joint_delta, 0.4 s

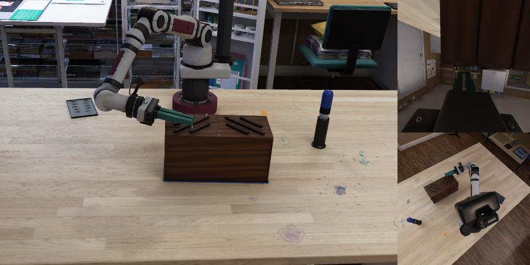R joints 36 62 72 28 122 3, 468 -60 190, 26 95 -15, -96 27 5, 6. Camera 1669 -161 808, -87 9 -48, 8 100 4

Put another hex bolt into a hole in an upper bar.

R501504502503497494495
